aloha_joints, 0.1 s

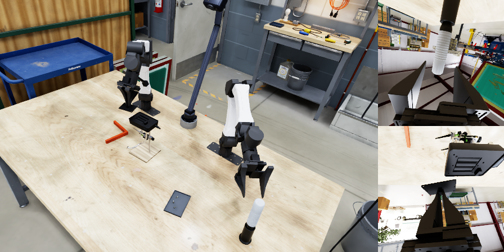R joints 39 10 63 75 102 14, 369 -84 265, 53 16 -83, -35 94 -4, 6. L joints -43 -16 135 -15 88 0, 367 579 187, 73 64 -25, -66 75 0, 66. Camera 1019 725 921, -65 -46 -60, -63 77 9
[-0.748, -0.282, 2.364, -0.257, 1.543, -0.003, 0.88, 0.672, 0.180, 1.094, 1.310, 1.775, 0.247, 0.09]

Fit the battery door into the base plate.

[-0.748, -0.281, 2.364, -0.257, 1.543, -0.003, 0.88, 0.790, 0.246, 1.041, 1.351, 1.887, 0.479, 0.00]
